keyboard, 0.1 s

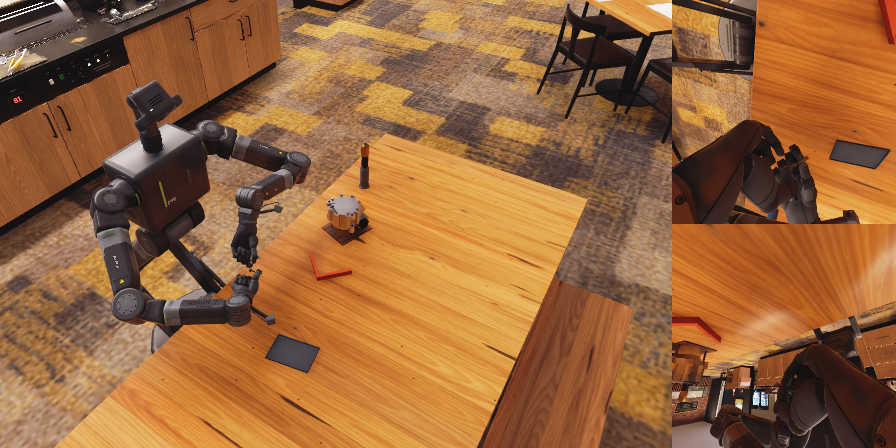R -276 1213 1106, 29 -17 94, -44 85 29, 0, tips 18 37 107, 19 53 108, 7 45 63, -10 43 56, -22 42 51. L -295 1199 1112, 17 40 -90, 44 -85 -30, 9, tips 17 -30 106, 18 -64 108, 6 -44 74, -10 -40 66, -21 -39 59. Base. Camera 1383, -1 67 74, 100 2 0

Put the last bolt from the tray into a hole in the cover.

L> x1
